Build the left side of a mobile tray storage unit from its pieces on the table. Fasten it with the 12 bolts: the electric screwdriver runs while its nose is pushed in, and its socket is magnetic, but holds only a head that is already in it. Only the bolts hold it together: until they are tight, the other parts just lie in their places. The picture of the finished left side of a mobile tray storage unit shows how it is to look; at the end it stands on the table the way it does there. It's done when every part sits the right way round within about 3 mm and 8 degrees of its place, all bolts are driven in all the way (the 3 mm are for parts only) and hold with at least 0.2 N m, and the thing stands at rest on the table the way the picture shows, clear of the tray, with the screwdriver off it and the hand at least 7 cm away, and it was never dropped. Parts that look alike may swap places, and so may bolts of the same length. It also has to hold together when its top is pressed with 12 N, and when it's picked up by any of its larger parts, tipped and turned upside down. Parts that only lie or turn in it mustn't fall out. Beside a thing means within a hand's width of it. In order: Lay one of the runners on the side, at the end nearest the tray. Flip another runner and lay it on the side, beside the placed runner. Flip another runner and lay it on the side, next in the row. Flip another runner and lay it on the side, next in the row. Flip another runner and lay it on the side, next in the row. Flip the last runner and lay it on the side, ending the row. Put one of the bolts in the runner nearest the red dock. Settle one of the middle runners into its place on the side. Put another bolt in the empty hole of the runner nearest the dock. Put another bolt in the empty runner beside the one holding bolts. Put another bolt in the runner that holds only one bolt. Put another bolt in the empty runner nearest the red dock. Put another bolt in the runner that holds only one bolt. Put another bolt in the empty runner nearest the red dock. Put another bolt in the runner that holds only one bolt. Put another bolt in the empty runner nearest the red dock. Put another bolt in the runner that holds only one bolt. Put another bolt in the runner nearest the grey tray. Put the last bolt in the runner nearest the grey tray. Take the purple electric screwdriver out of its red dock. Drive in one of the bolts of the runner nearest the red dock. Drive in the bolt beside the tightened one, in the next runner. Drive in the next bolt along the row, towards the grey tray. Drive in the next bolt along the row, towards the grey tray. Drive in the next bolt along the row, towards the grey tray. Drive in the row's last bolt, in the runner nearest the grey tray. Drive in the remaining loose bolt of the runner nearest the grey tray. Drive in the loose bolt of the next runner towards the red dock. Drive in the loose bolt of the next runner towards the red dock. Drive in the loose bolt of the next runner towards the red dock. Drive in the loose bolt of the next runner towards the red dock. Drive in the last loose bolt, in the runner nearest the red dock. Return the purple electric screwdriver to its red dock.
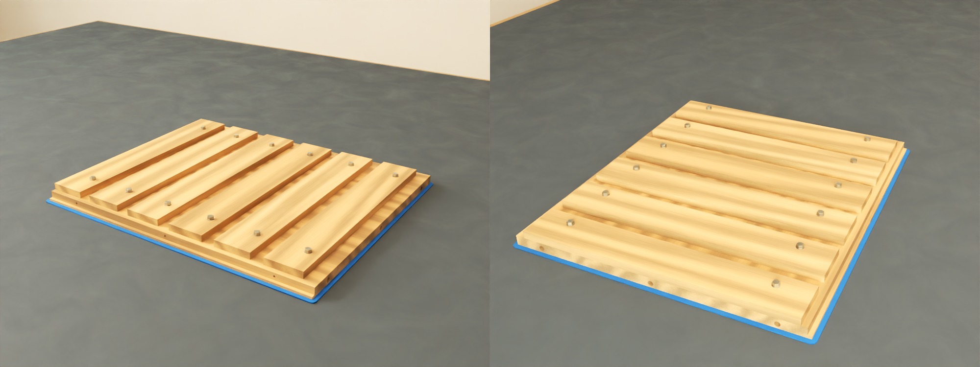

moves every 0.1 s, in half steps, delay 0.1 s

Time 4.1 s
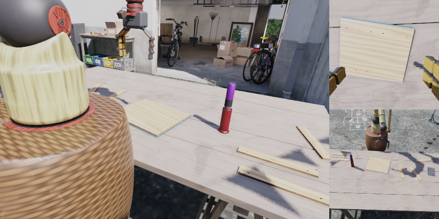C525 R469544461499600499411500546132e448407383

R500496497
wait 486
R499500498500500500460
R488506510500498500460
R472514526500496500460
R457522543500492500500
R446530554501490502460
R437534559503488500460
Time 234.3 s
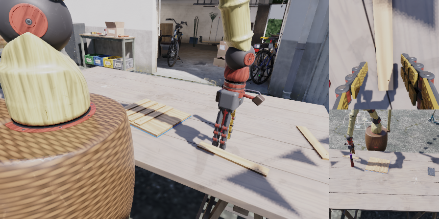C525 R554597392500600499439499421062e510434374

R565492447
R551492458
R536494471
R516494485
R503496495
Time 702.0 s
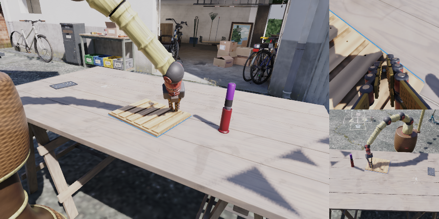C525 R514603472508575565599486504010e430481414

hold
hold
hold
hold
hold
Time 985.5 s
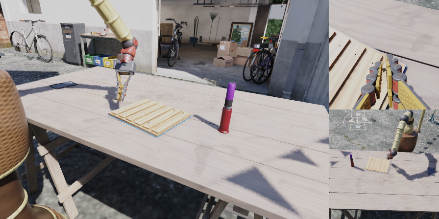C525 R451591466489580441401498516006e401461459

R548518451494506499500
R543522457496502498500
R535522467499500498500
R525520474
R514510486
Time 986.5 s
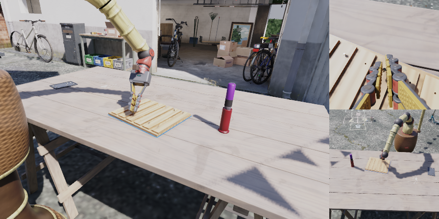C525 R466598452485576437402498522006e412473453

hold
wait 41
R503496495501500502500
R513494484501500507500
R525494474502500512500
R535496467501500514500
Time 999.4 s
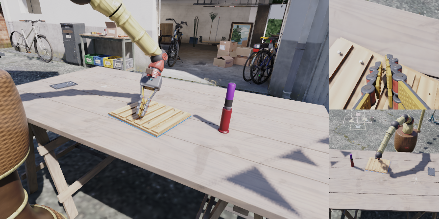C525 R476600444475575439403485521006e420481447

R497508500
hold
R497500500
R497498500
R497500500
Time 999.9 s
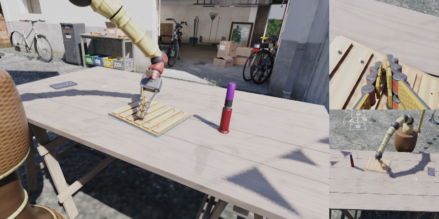C525 R476602445475575438403485522006e421483448

R499500498
hold
R499498498
R499498498
R499500498
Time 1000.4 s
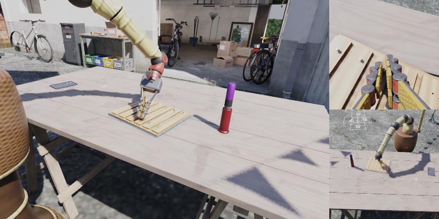C525 R476602444475575438403485522006e421484448

hold
hold
hold
hold
hold
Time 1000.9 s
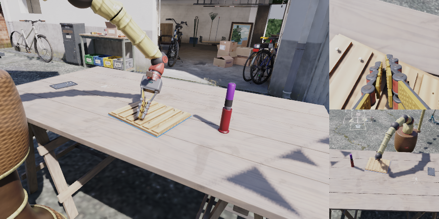C525 R476603444475575439404485522006e421485448

hold
hold
hold
hold
hold
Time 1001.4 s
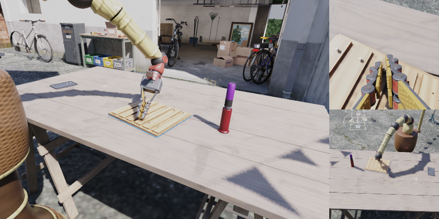C525 R476603444475575439404485522006e421485448

hold
hold
hold
hold
hold
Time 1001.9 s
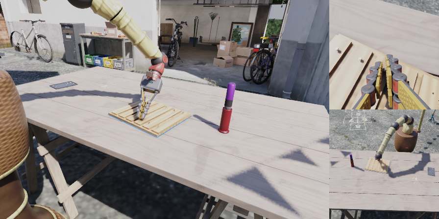C525 R476603444474575439404485522006e421485448

hold
hold
hold
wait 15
R499498498499500498515
R499498498499500498504
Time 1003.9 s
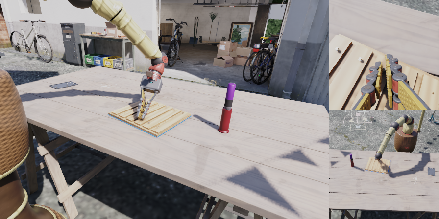C525 R476603444474575439404485522006e421485448

hold
hold
hold
hold
hold
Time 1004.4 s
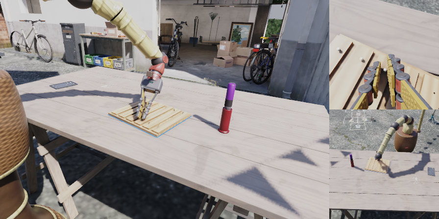C525 R477603444475574438404485522010e421485448

hold
hold
hold
hold
hold
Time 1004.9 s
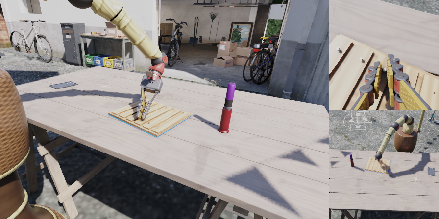C525 R477603445475574438403486522010e421485448

hold
hold
hold
hold
hold
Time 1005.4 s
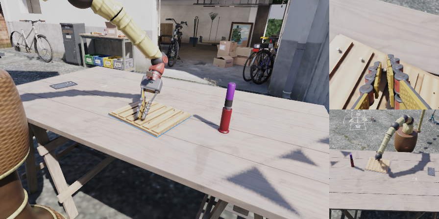C525 R477603445475574438403486522010e421485448

hold
hold
hold
hold
hold
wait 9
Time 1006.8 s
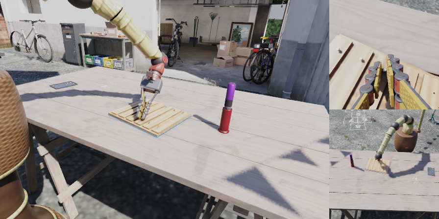C525 R477603445475574438403486522010e421485448

hold
hold
hold
hold
hold
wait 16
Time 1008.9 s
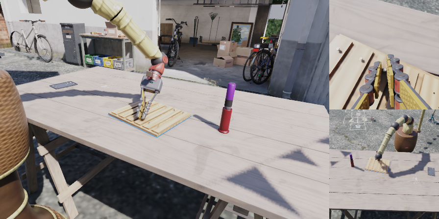C525 R477603445475574438403486522010e421485448

hold
hold
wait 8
R496496498
R493484501
R487470506
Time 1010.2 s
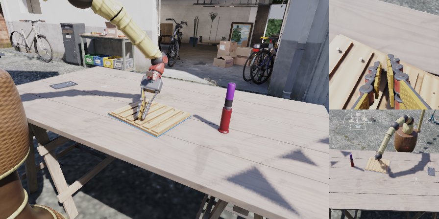C525 R476603444475574438403485522010e421485448

R469458523
R449456539503498500500
R432464559504492499500
R421474567506488498500
R415488572507484499500
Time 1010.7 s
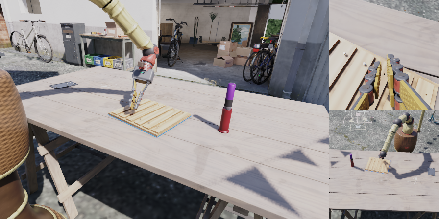C525 R467594452477576439403486519010e414473452

R415496570510482500500
R418498570511480501500
R419494569513480500500
R420492570513480500500
R419492569511480501500
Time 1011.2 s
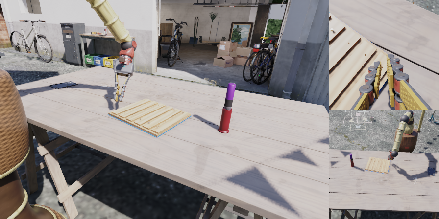C525 R445593471489581442401486500010e399461462

R420494570511480501500
R422498569511480501500
R424498568513480503500
R424500568513480503500
R424500568513480503500
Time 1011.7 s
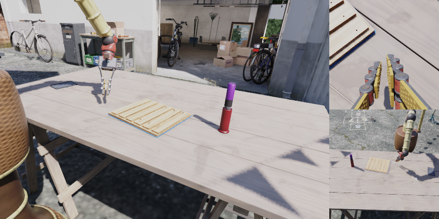C525 R425593490499586449403487480010e383453470

R423500570513480503500
R420500570513480503500
R421500567511480504500
R421500567512480505500
R422500572512480505500
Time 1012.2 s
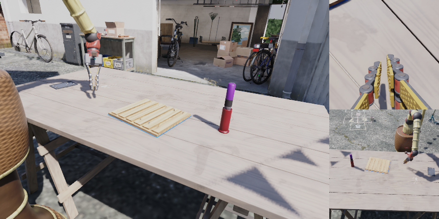C525 R404594509506591459409489461010e368450477

R420500570512480505500
R420498570512480505500
R421496567511480507500
R421494567511480507500
R421498567511480507500
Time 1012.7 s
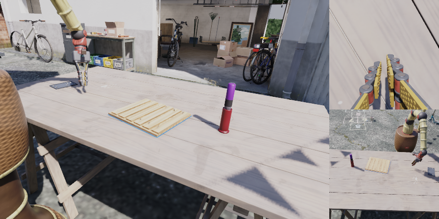C525 R380594530509595470419490442010e355450482

R420500570511480507500
R424500568511480507500
R427498565511480507500
R428500564510480510500
R429504565510482510500
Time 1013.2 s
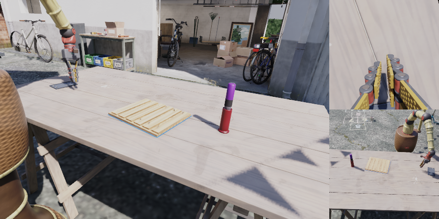C525 R360595548509598480432492427010e343452487

R430508570509484508500
R432514569508486506500
R439524558505490503500
R450532543503496503500
R471536521
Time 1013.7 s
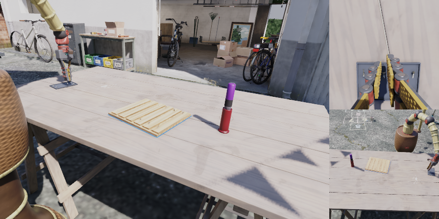C525 R343599564507599486442493419010e333460494

R489532509
R502518499
hold
hold
R500496497
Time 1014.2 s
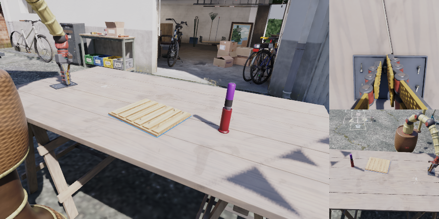C525 R339606568506599486442492419010e332467498

hold
hold
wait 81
R500498497
R499500496
R499502493
